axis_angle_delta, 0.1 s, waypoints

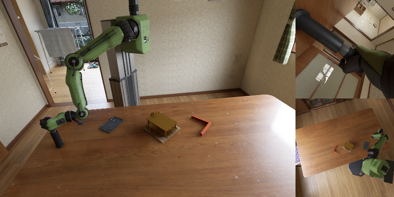R -191 -688 926, -97 -23 2, 23 -97 -2, 0, tips 34 61 104, 20 36 69, 6 35 69, -10 33 66. Base. Camera 671 -997 1440, -42 75 -51, 89 46 -6

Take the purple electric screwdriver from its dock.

position: 0.5 -0.2 -0.4; rotation: -0.20 -0.91 0.36 1.2; thumb: 0.0 0.3 -0.1; index: 0.0 1.0 -1.2; middle: -0.1 1.0 -1.2; ring: -0.1 1.0 -1.8
base: 0.0 0.0 0.0
